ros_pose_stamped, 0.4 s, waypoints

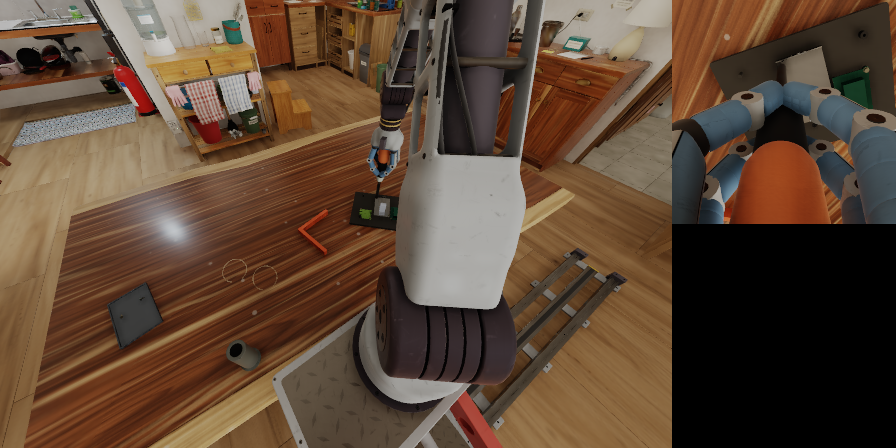R 712 -337 907, -2 0 -100, -88 -48 2, 0, tips 20 -6 145, 18 6 146, -18 6 146, -18 -10 145. Base. Head -34 50. Camera 277 147 1374, 53 -36 -77, -56 -83 0
pose: {position: {x: 0.7125, y: -0.3374, z: 0.9073}, orientation: {x: 0.860, y: -0.511, z: -0.010, w: 0.004}}
gripper: {position: 0.0000}
thumb: {thumb_x: 0.0196, thumb_y: -0.0062, thumb_z: 0.1452}
index: {index_x: 0.0184, index_y: 0.0056, index_z: 0.1458}
middle: {middle_x: -0.0184, middle_y: 0.0058, middle_z: 0.1457}
ring: {ring_x: -0.0184, ring_y: -0.0096, ring_z: 0.1454}
base: {forward: 0.0000, left: 0.0000, turn_left: 0.000}
head: {pan: -0.595, tilt: 0.873}

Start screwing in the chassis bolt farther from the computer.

pose: {position: {x: 0.7123, y: -0.3370, z: 0.9049}, orientation: {x: 0.860, y: -0.511, z: -0.011, w: 0.002}}
gripper: {position: 0.0003}
thumb: {thumb_x: 0.0184, thumb_y: 0.0033, thumb_z: 0.1411}
index: {index_x: 0.0184, index_y: -0.0111, index_z: 0.1372}
middle: {middle_x: -0.0184, middle_y: -0.0104, middle_z: 0.1377}
ring: {ring_x: -0.0184, ring_y: 0.0059, ring_z: 0.1383}
base: {forward: -0.0001, left: 0.0002, turn_left: 0.000}
